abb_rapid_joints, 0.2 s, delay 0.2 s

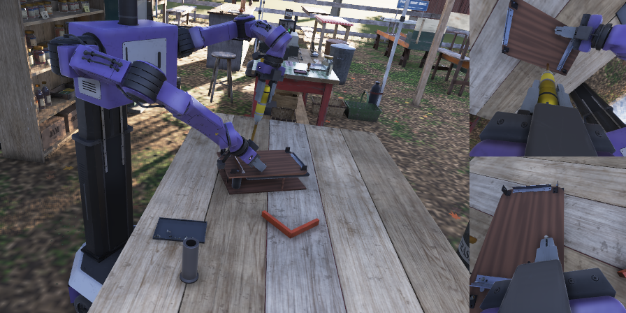R joints 92 3 53 81 -138 -15 73, 539 152 92, 37 65 -67, 87 -50 0, 2. L joints 120 61 67 108 -34 -107 49, 461 253 306, -7 -11 -99, -49 -86 13, 34. Torso joints 780. Base. Camera 1014 -883 685, -44 78 -45, 84 53 10
T_ROB_R: MoveAbsJ [91.6,2.9,52.7,80.9,-137.6,-14.5,73.0], vmax, fine, tool0;
T_ROB_R: g_MoveTo 1.6;
T_ROB_L: MoveAbsJ [120.1,61.1,67.3,108.2,-33.8,-107.3,48.6], vmax, fine, tool0;
T_ROB_L: g_MoveTo 33.8;
Set_torso [779.6];
Set_base [0.0,0.0,0.0];

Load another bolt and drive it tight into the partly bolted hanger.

T_ROB_R: MoveAbsJ [91.4,2.8,52.6,80.6,-137.6,-14.3,72.9], vmax, fine, tool0;
T_ROB_R: g_MoveTo 0.0;
T_ROB_L: MoveAbsJ [111.8,46.1,70.4,80.9,-26.4,-107.5,36.8], vmax, fine, tool0;
T_ROB_L: g_MoveTo 0.4;
